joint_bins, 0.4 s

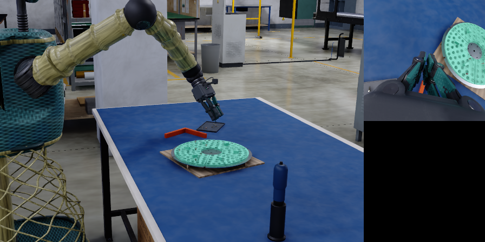R joints 130 34 33 107 -101 -73 -55, 797 -352 108, 31 -54 -78, -87 -49 0, 6. Torso joints 502. Base. Camera -31 -2162 646, 33 90 -27, 94 -35 0

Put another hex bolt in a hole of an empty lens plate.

123 140 132 99 180 106 157 10 127 128 128 128
